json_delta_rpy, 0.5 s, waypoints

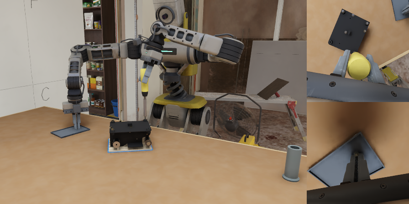R 429 -304 15, 0 0 -100, -82 57 0, 4. L 374 35 258, 26 -22 -94, -65 -76 0, 34. Base. Camera 1280 602 418, -84 -48 -23, -50 87 0

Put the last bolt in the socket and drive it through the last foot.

{"right": {"position": {"x": -0.1, "y": 0.0, "z": -1.0}, "rotation": {"roll": 0.1, "pitch": 0.0, "yaw": 0.0}, "grip": 0.00}, "left": {"position": {"x": 0.5, "y": 1.3, "z": -6.0}, "grip": 0.22}, "base": {"forward": -0.1, "left": 0.0, "turn_left": 0.0}}
